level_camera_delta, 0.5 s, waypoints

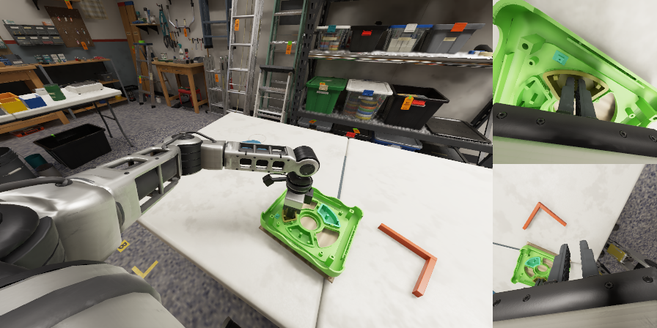R 434 189 67, 0 100 1, 0 1 -100, 17. L 144 453 324, 1 100 0, 39 0 92, 5. Base. Head 30 38. Camera 485, 0 61 79, 100 0 0

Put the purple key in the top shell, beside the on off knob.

R500500500 L500504500500500500514 B500500500 E500500
